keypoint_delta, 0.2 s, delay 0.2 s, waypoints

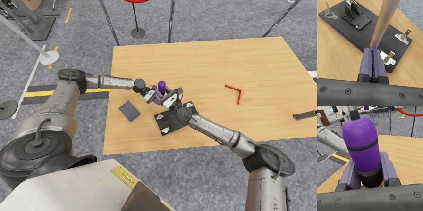R 11 483 278, -64 0 77, 77 0 64, 36. L 4 657 279, 76 43 -50, -55 1 -83, 2. Base. Head 34 68. Camera 1515, 0 93 37, 100 0 0

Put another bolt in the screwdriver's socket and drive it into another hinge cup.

R472502483587502566539502510 L502499500500502504495502496 B500500500 E499500
